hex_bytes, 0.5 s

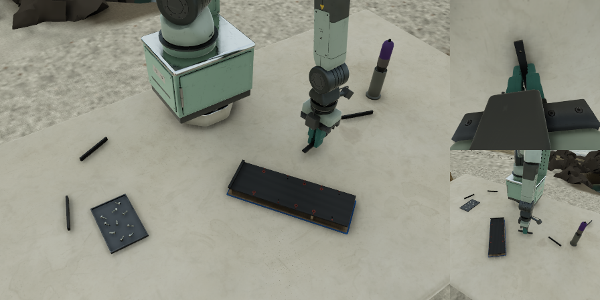R 248 861 869, -1 100 0, -70 -1 71, 11. Camera 898, -1 72 69, 100 1 0

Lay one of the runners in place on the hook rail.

B1C43D60F8037FC606ED7
